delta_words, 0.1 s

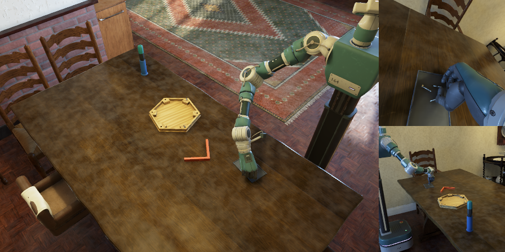R 278 1241 845, 10 99 2, 21 0 -98, 5, tips 17 32 106, 18 61 108, 6 43 74, -10 40 66, -21 39 59. Base. Camera 2011, -1 72 69, 100 2 0

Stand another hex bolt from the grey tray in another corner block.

R right 4 down 8 away 3 tipaway 0t500500500i500499500m500500499r500500500l499501500 B500500500
